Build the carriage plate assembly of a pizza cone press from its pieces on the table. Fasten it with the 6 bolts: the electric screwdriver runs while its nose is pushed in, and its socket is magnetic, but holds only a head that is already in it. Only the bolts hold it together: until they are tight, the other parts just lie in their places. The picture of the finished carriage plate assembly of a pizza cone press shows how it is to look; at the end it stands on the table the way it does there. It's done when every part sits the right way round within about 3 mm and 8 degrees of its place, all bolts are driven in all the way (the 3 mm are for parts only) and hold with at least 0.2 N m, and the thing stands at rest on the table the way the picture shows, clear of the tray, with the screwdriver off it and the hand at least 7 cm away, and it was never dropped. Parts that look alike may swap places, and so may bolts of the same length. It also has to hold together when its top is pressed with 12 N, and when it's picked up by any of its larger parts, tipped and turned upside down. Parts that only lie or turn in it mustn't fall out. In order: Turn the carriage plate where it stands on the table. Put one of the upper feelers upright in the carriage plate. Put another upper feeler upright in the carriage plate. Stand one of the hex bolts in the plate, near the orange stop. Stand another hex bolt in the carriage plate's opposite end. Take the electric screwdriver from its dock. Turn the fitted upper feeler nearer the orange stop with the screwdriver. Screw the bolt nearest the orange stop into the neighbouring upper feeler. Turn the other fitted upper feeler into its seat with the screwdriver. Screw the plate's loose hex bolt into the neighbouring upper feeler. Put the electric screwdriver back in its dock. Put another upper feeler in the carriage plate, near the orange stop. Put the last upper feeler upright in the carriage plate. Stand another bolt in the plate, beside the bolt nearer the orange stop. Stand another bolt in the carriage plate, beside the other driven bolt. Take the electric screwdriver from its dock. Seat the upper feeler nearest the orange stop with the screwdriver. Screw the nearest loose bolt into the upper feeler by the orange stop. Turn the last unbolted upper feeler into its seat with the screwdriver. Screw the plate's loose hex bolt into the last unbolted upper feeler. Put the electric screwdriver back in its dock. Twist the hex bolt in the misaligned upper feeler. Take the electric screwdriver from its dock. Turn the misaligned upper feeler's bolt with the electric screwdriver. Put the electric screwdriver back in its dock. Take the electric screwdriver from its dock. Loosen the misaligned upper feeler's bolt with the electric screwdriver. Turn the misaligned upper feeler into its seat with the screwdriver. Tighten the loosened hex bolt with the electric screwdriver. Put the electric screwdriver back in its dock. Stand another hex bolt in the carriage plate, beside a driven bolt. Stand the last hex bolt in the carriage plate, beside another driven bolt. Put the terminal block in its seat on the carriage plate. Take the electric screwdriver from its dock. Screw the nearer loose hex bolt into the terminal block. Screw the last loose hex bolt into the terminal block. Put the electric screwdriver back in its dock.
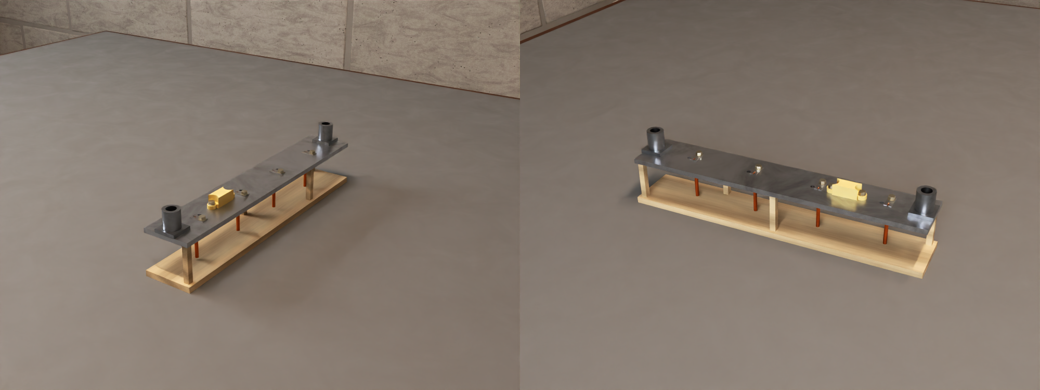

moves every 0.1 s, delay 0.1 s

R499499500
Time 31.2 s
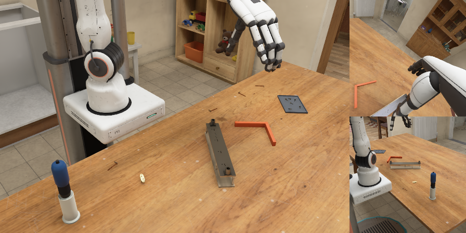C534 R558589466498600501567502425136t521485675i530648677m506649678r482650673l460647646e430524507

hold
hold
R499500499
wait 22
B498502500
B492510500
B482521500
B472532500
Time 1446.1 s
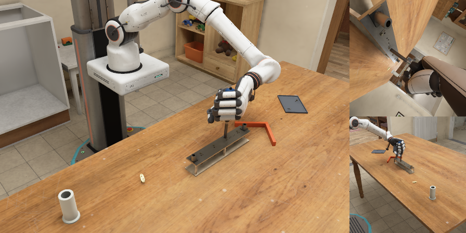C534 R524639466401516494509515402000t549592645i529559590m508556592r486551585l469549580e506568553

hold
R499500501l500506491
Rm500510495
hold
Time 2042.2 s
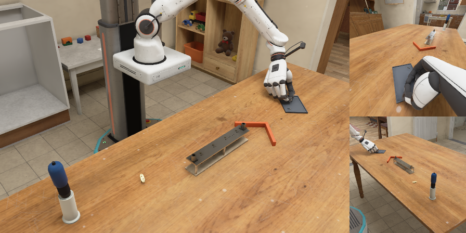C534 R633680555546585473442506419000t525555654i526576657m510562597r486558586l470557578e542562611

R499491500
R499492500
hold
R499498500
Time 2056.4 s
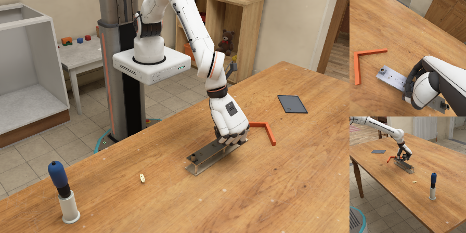C534 R546668464487594533563533430000t525556654i527575657m510563593r486560583l469558575e493556554

hold
hold
hold
R500500501
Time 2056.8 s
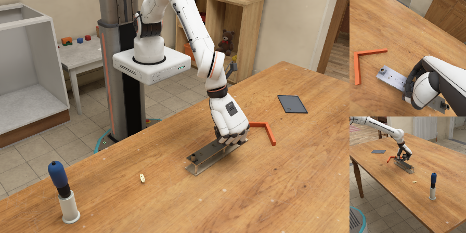C534 R546668464487594533563533430000t525556654i526575657m510563593r486560583l469558575e493556554

hold
hold
R500499501
R501499500
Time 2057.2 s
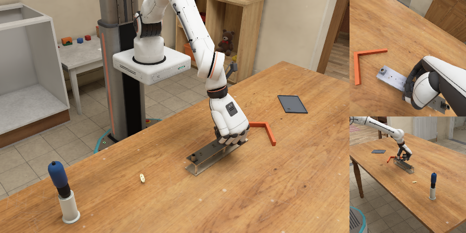C534 R546668464487593533563533430000t525556654i526575657m510563593r486560583l469558575e493556554

hold
R500500500
hold
hold
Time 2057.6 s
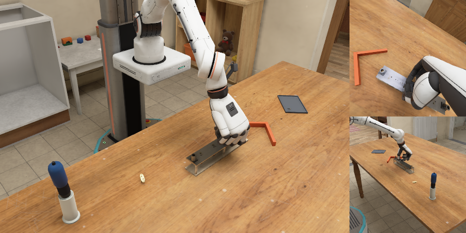C534 R546668464487594533563533430000t525556654i526575657m510563593r486560583l469558575e493556554

hold
hold
R499499502
hold
R499500502
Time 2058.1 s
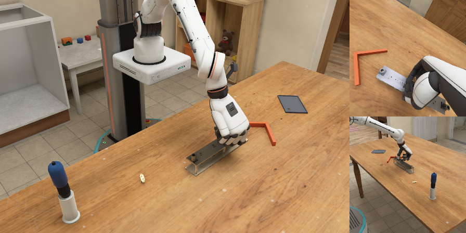C534 R546668464487594533563533430000t525556654i526575657m510563593r486560583l469558575e493556554

hold
R499499502
hold
R499500501
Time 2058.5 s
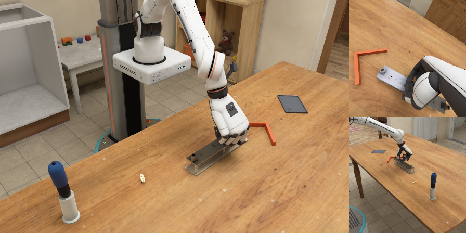C534 R546668465487594533563533430000t525556654i526575657m510563593r486560583l469558575e493556554

hold
hold
hold
R499500502
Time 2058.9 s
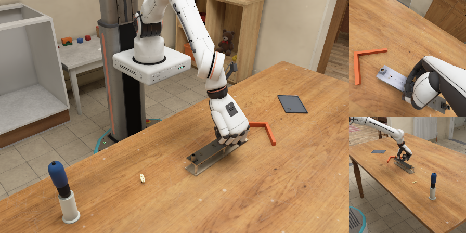C534 R546668465487594533563533430000t525556654i526575657m510563593r486560583l469558575e493556554

hold
hold
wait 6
Rt500502499i500498499
Rt500501500i500499500
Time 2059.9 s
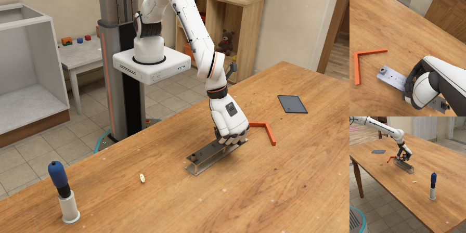C534 R546668465487594533563533430000t525556654i526576657m510563593r486560583l469558575e493556554

Rt500499500i500501500
Rt500498500i500502500
Rt500497500i500503500
Rt500496500i499503500
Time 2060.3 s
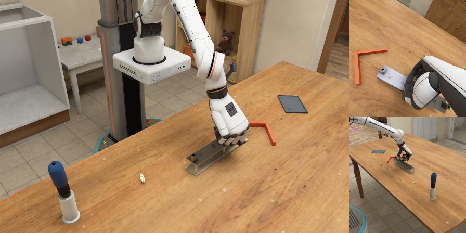C534 R546668465487594533563533430000t525555654i526577657m510563593r486560583l469558575e493556554

Rt500498500i499504500
hold
Ri499503501
hold
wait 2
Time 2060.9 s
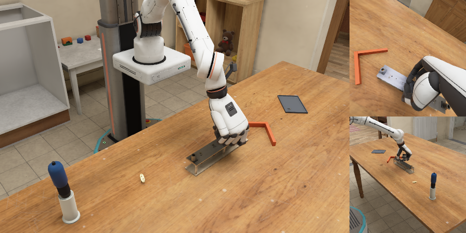C534 R546668465487594533563533430000t524552654i526580656m510563593r486560583l469558575e493556554

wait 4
Ri499502502
hold
R500496500
R499493499i499503501
R495490496i499503500m500500501r500500501l500500501
R491488493t500499500i500501499m500501505r500499503l501498504
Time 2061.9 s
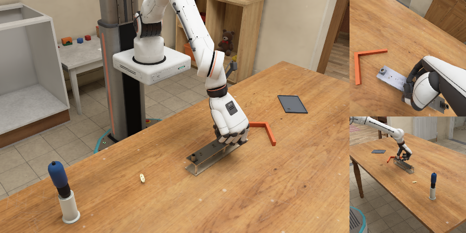C534 R546666464487594533563533430000t524552654i525582658m510563593r486560583l469558575e493555554

R491491492i500500499m499501506l501498505
R493496494m499501506r500499503l500500504
R496499497r500500503l500500504
Rm500500503r500500503
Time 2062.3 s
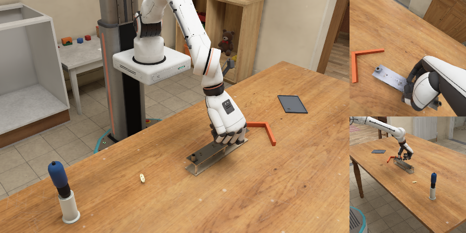C534 R542664461487594533563533430001t524551654i525583657m509563599r486558587l469557580e492556553

Rm500500503r500500503
Rm500500503r500500503l501500502
Rm500500503r500500503l501499502
hold
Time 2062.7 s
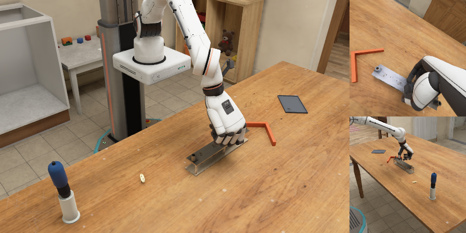C534 R542664461487594533563533430001t524551654i525584657m509563602r486558591l469556583e491556553

Rm500499502r500499502
Rm500499502
hold
Rr500499501
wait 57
R499496500
R500493501
